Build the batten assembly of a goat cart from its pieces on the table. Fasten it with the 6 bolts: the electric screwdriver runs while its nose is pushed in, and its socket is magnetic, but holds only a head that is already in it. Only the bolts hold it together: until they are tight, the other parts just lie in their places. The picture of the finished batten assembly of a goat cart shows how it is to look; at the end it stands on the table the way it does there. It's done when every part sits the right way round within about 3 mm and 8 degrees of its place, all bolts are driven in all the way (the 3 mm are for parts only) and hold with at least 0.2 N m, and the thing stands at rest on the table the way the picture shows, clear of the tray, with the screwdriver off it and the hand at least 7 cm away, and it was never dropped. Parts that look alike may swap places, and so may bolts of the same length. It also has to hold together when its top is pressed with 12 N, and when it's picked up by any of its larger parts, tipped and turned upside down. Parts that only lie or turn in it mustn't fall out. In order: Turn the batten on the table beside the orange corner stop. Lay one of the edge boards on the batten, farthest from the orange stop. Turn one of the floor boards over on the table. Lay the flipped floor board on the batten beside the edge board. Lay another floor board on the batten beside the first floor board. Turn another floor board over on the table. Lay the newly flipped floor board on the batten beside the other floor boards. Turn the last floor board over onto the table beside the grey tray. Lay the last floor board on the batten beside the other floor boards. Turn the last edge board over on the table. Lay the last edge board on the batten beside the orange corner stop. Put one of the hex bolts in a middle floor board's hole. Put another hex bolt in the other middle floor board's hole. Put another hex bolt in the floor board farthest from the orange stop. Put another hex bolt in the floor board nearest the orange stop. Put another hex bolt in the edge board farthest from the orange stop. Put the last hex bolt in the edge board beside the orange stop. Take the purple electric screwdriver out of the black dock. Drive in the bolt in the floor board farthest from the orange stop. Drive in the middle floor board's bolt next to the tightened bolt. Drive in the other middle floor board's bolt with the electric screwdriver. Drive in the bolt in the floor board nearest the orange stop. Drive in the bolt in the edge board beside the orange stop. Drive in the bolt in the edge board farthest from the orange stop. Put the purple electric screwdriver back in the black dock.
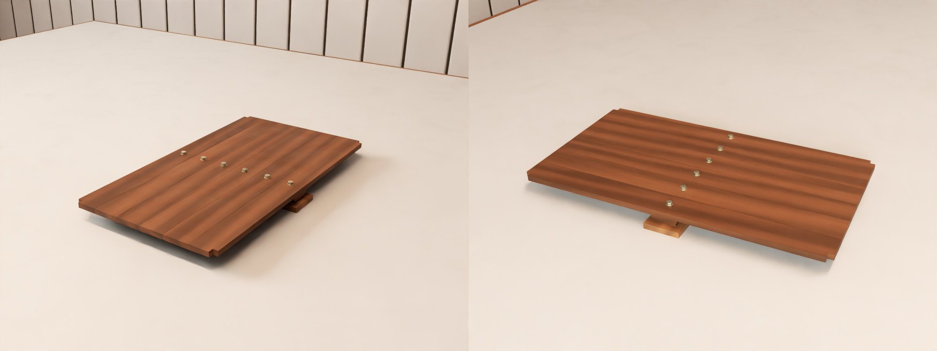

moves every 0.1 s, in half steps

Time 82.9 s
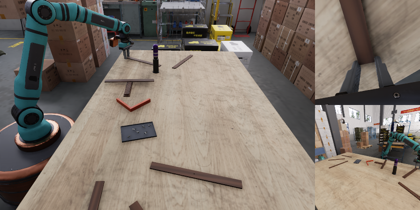C535 R436645620500600500448500414028

R499500498
hold
hold
hold
R499496498500500500516
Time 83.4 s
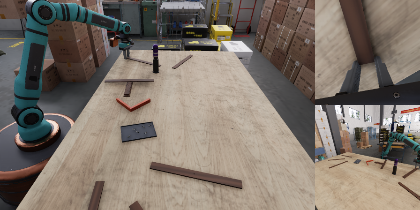C535 R437646620500600500448500414029

hold
hold
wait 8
R501494497
R501486495
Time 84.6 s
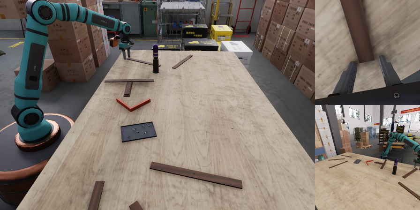C535 R437645620500600500448500414044

R512480488
R529478475
R553482461
R574488448
